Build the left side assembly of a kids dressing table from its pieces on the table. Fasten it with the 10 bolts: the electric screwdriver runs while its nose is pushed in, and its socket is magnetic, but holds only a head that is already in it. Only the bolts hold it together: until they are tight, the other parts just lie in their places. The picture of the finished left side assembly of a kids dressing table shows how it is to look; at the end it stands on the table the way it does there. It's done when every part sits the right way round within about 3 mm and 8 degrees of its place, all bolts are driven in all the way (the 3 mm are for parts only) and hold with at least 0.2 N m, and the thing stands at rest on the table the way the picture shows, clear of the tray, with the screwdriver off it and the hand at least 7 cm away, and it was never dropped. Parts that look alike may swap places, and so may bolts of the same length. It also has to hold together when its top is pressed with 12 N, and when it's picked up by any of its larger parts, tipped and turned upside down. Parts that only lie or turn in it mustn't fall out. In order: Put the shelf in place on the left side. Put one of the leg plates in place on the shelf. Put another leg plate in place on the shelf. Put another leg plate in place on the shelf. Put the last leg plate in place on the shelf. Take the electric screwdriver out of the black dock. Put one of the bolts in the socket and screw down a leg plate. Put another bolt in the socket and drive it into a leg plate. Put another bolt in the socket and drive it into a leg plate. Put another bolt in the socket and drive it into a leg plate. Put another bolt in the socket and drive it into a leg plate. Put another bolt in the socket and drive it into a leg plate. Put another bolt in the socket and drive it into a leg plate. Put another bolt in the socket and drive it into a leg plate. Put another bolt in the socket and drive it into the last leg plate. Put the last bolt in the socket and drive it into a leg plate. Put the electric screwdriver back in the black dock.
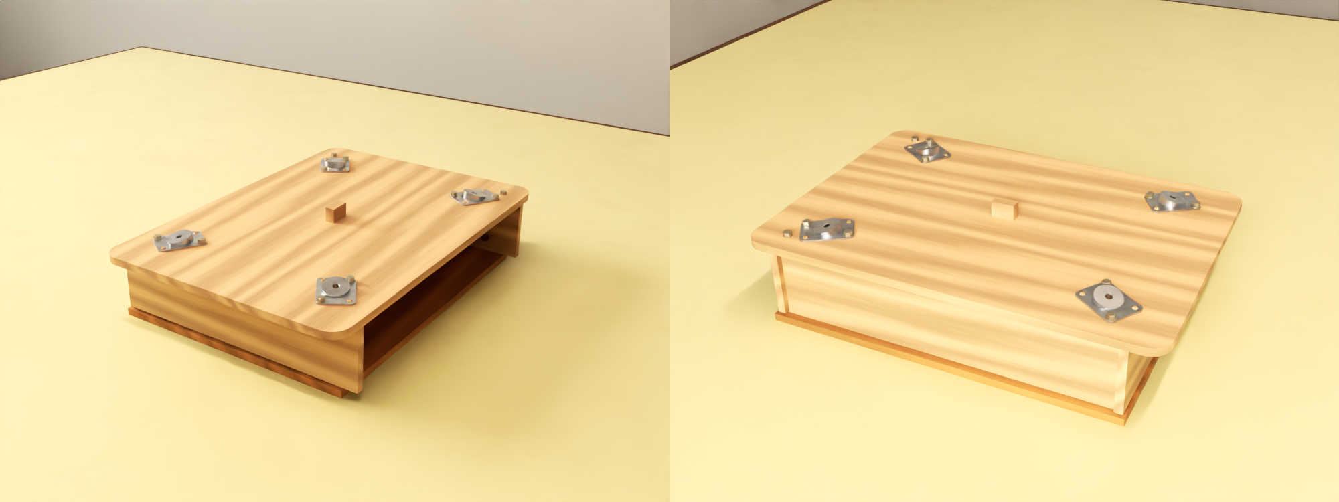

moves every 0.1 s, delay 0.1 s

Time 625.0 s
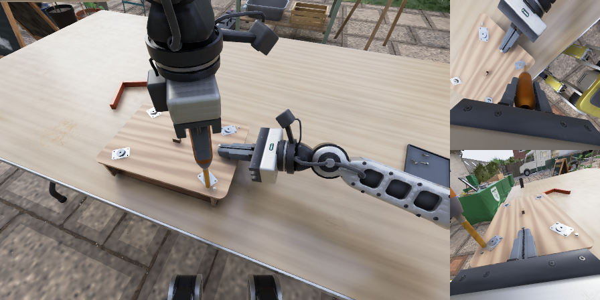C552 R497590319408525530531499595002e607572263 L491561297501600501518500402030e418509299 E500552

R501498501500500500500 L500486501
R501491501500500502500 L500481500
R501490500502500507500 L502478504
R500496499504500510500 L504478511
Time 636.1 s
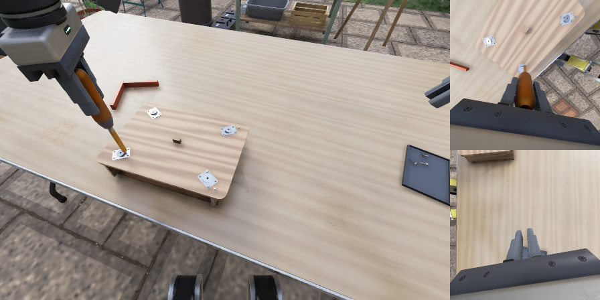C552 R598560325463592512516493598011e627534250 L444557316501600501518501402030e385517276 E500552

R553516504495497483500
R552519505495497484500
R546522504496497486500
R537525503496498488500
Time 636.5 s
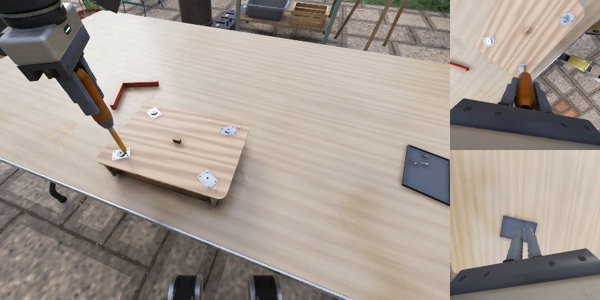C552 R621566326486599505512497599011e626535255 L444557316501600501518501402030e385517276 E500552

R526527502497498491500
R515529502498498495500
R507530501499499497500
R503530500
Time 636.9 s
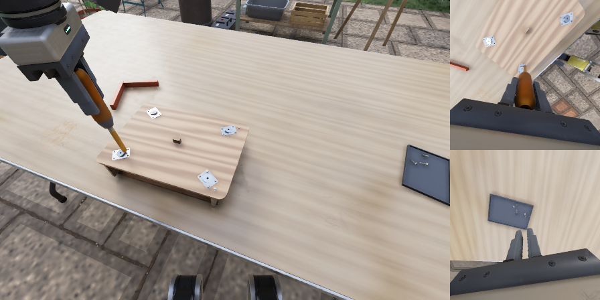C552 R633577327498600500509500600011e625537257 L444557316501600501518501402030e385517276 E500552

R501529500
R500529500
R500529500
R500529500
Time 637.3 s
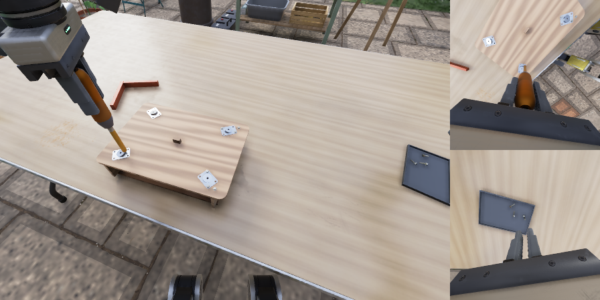C552 R634590327500600500509500600011e625540256 L444557316501600501518501402030e385517276 E500552

R500525500
R500519499
R500511499
hold
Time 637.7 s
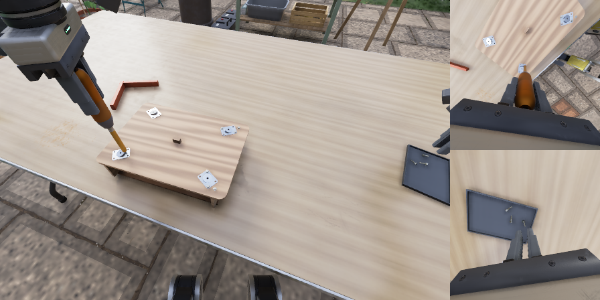C552 R634601327500600500509500600011e624543256 L444557316501600501518501402030e385517276 E500552

hold
hold
hold
hold
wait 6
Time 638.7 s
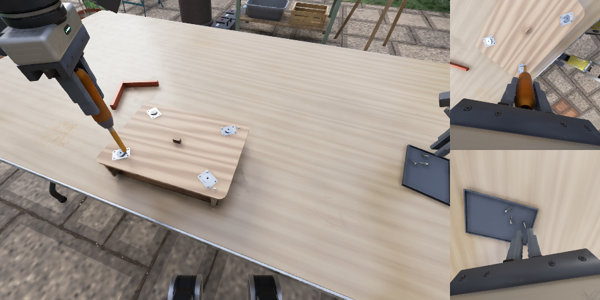C552 R634602327500600500509500600011e624543256 L444557316501600501518501402030e385517276 E500552

hold
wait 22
L500500500
L500502500
L500503500
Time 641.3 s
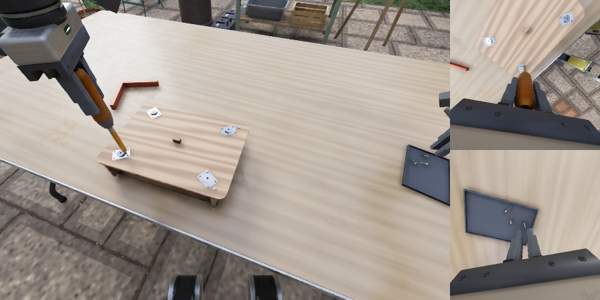C552 R634602327500600500509500600011e624543256 L444557316501600501518501402030e385517276 E500552

L500503500
L501502500
L501501501
hold
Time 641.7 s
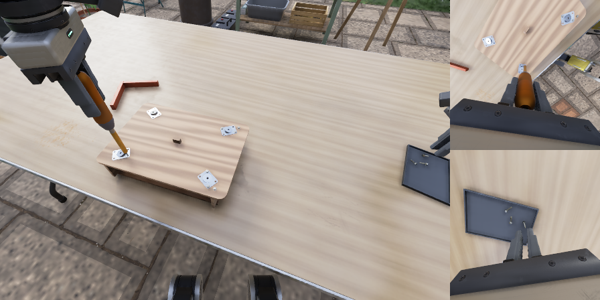C552 R634602327500600500509500600011e624543256 L444558317501600501518501402030e386517277 E500552

L499501500
L498501499
L499501497
L502501497
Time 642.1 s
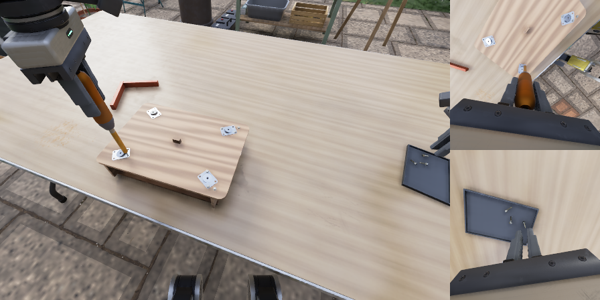C552 R634602327500600500509500600011e624543256 L444558317501600501518501402030e385518276 E500552

L503501500
L502501503
L499499503
L498499501
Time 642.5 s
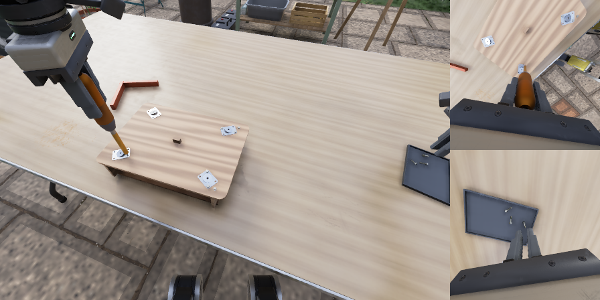C552 R634602327500600500509500600011e624543256 L445559316501600501518500402030e386518277 E500552

L497499498
L499499497
L502499498
L503499500
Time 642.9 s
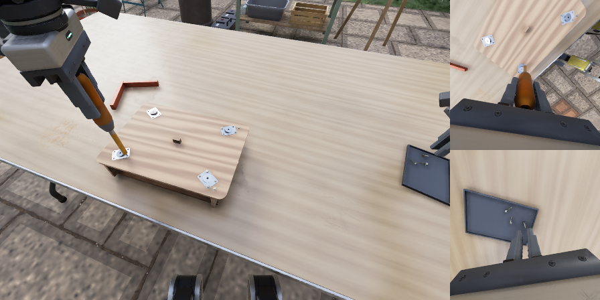C552 R634602327500600500509500600011e624543256 L444559316501600501518501402030e385518276 E500552

L502499502
L500499503
L499500501
L498500499
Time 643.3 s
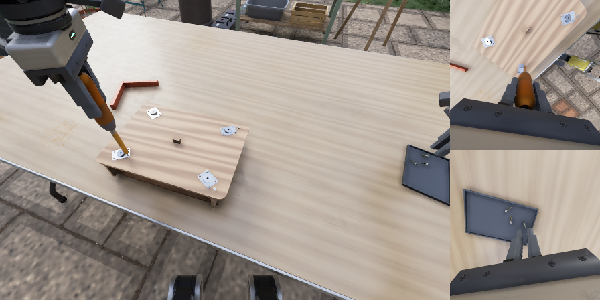C552 R634602327500600500509500600011e624543256 L445559317501600500518500402030e386518277 E500552

L499501499
L501501499
hold
hold
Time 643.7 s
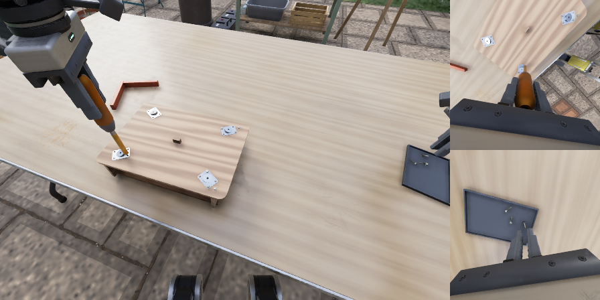C552 R634602327500600500509500600011e624543256 L444559316501600501518501402030e385518276 E500552

hold
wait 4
L500500500
L500503500
L500506500
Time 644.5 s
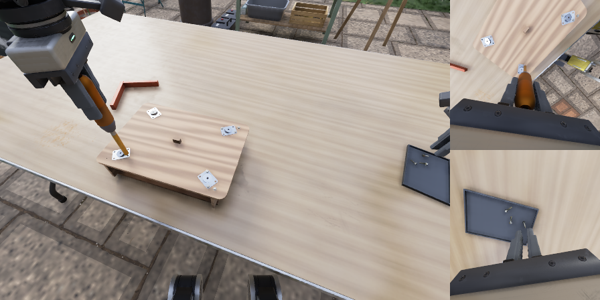C552 R634602327500600500509500600011e624543256 L444559316501600501518501402030e385518276 E500552

L500507500
L500507500
hold
hold
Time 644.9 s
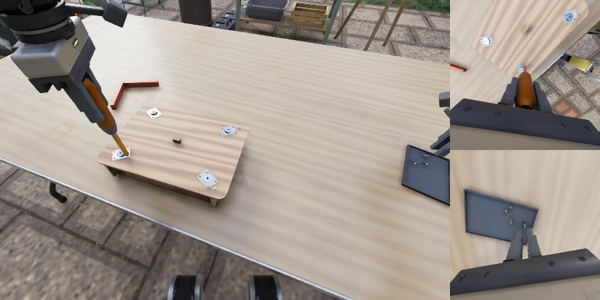C552 R634602327500600500509500600011e624543256 L444561316501600501518501402030e385519277 E500552

hold
hold
L500506500e499507500
Re501497500 L500507501
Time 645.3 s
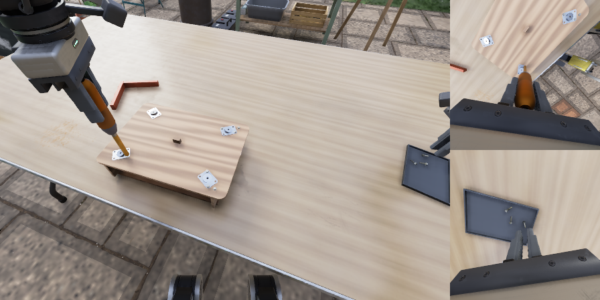C552 R634602327500600500509500600011e624543256 L444561316501600501518501402030e385520277 E500552

hold
L500507500
L500507500
hold
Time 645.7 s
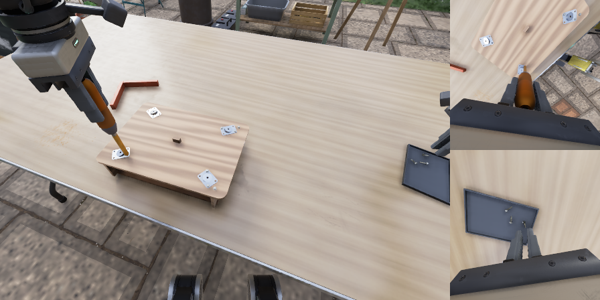C552 R634602327500600500509500600011e624542256 L444561316501600501518501402030e385520277 E500552

hold
L500508500
hold
hold
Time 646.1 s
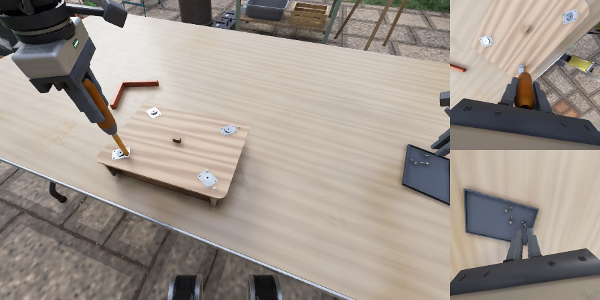C552 R634602327500600500509500600011e624542256 L444561316501600501518501402030e385520277 E500552

hold
hold
hold
hold
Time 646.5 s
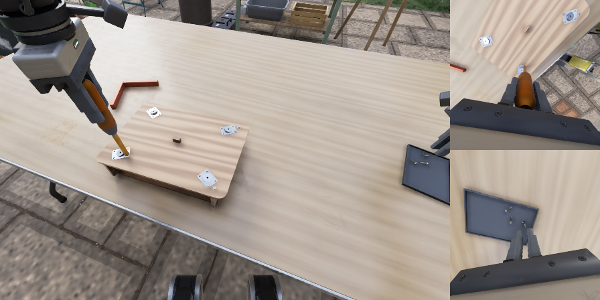C552 R634602327500600500509500600011e624542256 L444561316501600501518501402030e385520277 E500552

hold
hold
L500508501
hold
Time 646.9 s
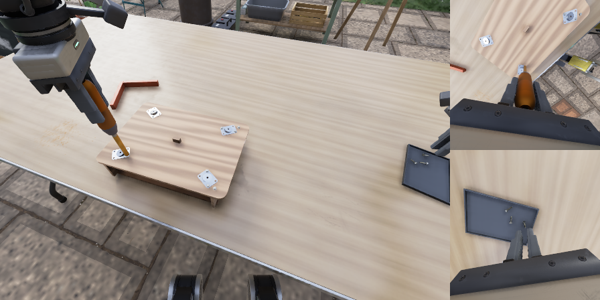C552 R634602327500600500509500600011e624542256 L444561316501600501518501402030e385520277 E500552

hold
hold
hold
hold
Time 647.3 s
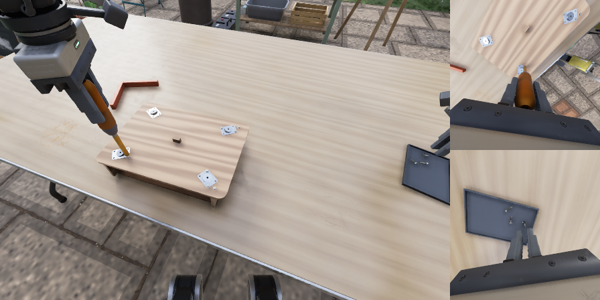C552 R634602327500600500509500600011e624542256 L444562317501600501518501402030e385520277 E500552

L500508500
hold
hold
hold
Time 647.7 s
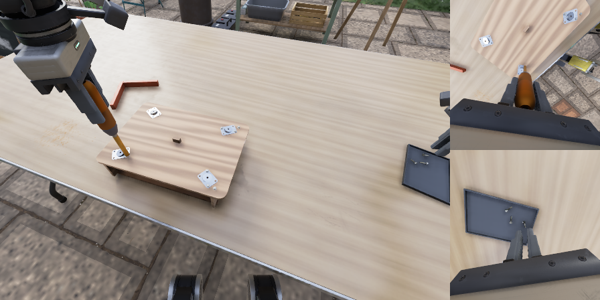C552 R634602327500600500509500600011e624542256 L444562317501600501518501402030e385520277 E500552

hold
hold
L500508500
hold
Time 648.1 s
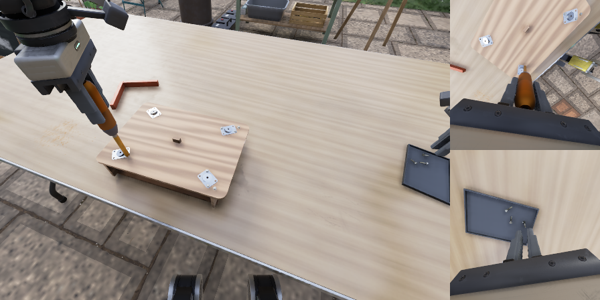C552 R634602327500600500509500600011e624542256 L444562316501600501518501402030e385520277 E500552

hold
hold
hold
L500508500
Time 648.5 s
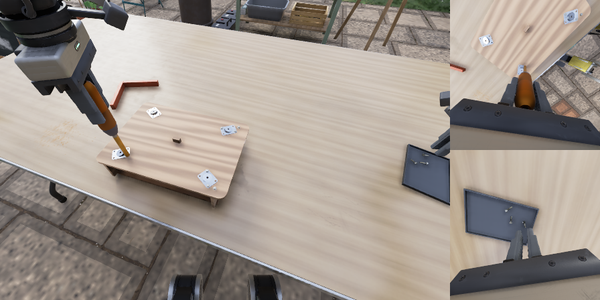C552 R634602327500600500509500600011e624542256 L444562316501600501519501402030e385520277 E500552

hold
hold
hold
hold
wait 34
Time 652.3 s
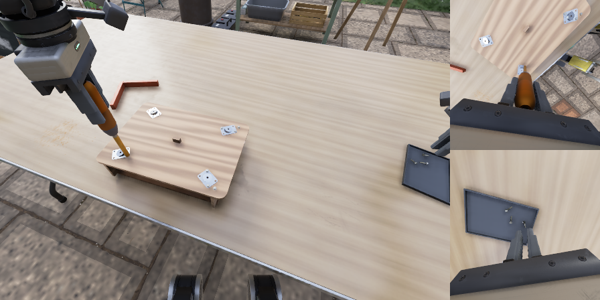C552 R634602327500600500509500600011e624542256 L444562316501600501518501402030e385520277 E500552

hold
hold
R495504501500501500500
R489509502
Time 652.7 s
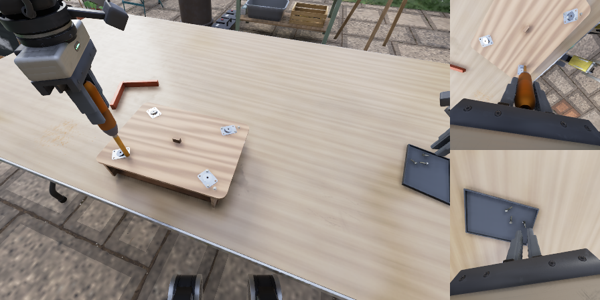C552 R634602327500600500509500600011e624542256 L444562316501600501518501402030e385520277 E500552

R489511502500501500500
R493510502
R497509501
R499509501
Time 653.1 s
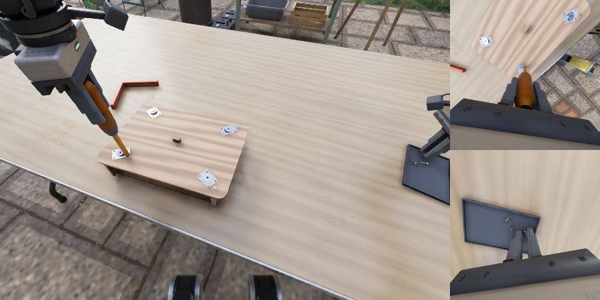C552 R630606328500600500510500599011e624544256 L444562316501600501518501402030e385520277 E500552

R500506500
hold
R500502500
R500502500500500500496
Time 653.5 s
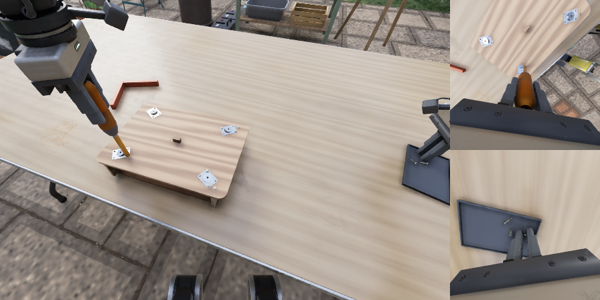C552 R630608328500600500510500599011e624544257 L444562317501600501518501402030e385520277 E500552

hold
R500502501500500500496
R500502501500500500497
hold
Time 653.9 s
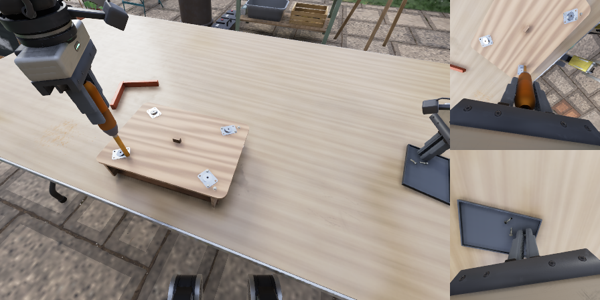C552 R630608328500600500511500599006e624544256 L444562317501600501518501402030e385520277 E500552

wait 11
R499500501
R498495501
R495493501
R490496500
R490502500
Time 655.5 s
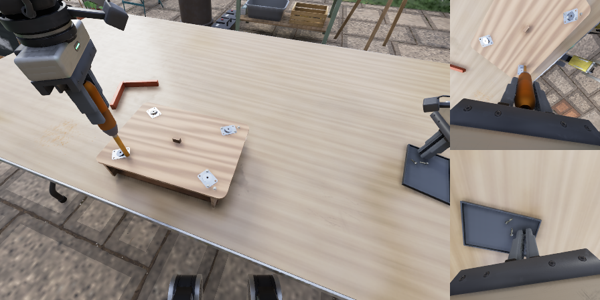C552 R629606328500600500511500599006e624544256 L444562316501600501518501402030e385520277 E500552

R495506500
R498506500
hold
R500501501500500500504
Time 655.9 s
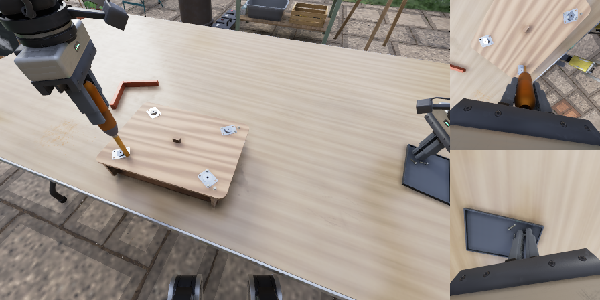C552 R626607328500600500510500599006e624544256 L444562316501600501518501402030e385520277 E500552

hold
hold
hold
R501496500
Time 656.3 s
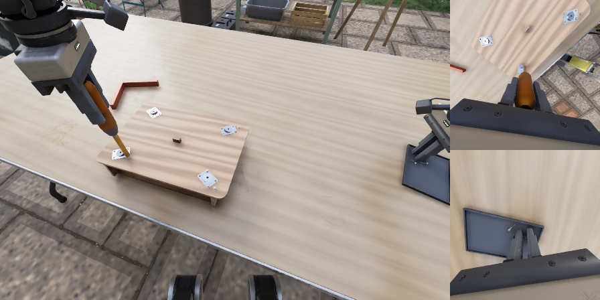C552 R627608328500600500510500599010e624544256 L444562316501600501518501402030e385520277 E500552

R503487500
R506484500
R510488499
R510494499
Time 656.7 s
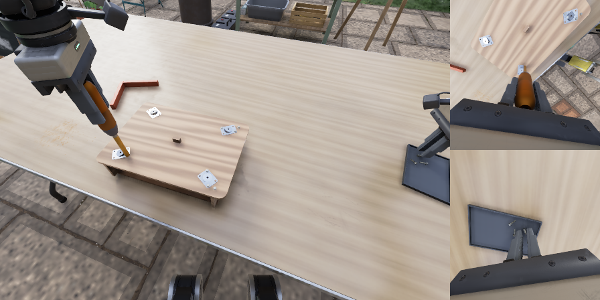C552 R629603328500600501510499599010e625542255 L444562316501600501518501402030e385520277 E500552

R505498500
hold
hold
hold
hold
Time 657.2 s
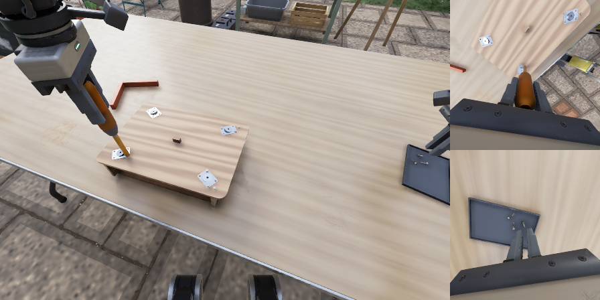C552 R631602327500600501510499599010e625542255 L444562316501600501518501402030e385520277 E500552

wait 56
R499504500500498500500
R498510500499495500500
R498512501499494500500
R498510501
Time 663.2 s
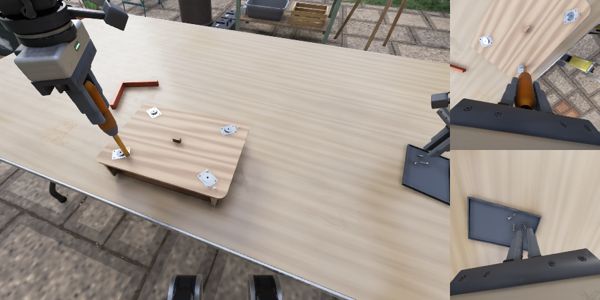C552 R630603327500600500507500600010e625543255 L444562317501600501518501402030e385520277 E500552

R499508501
R499508501
R500506500
hold
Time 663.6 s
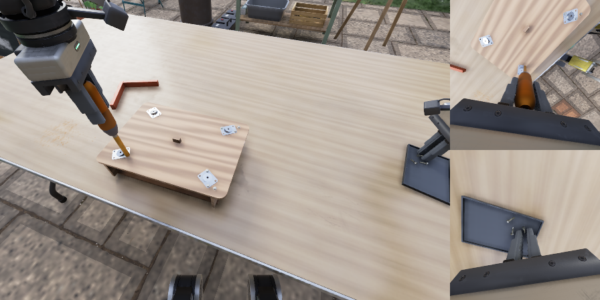C552 R630608327500600500504500600010e624544256 L444562316501600501518501402030e385520277 E500552

R500502500
R500502500500500500496
hold
R500502501500500500496
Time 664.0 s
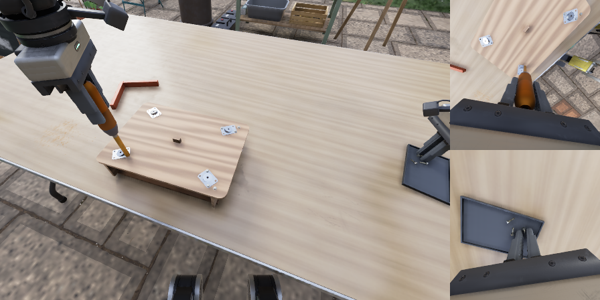C552 R630608327500600500504500600002e624544256 L444562317501600501518501402030e385520277 E500552

R500502501500500500497
hold
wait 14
R500500501
R499491501
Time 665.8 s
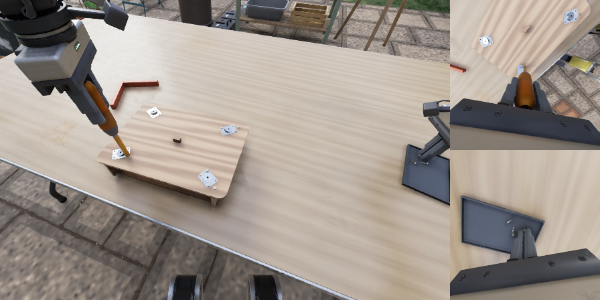C552 R630608327500600500504500600002e624544256 L444562317501600501518501402030e385520277 E500552

R496480501
R483475501500500503500
R469476501501501505500
R460477501502502507500
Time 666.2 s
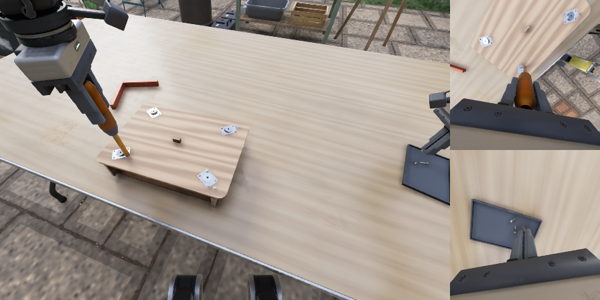C552 R626601327498600501504499600002e625542255 L444562317501600501518501402030e385520277 E500552

R456477501502502508500
R454478502502502508500
R453479502502502508500
R452480502501502508500
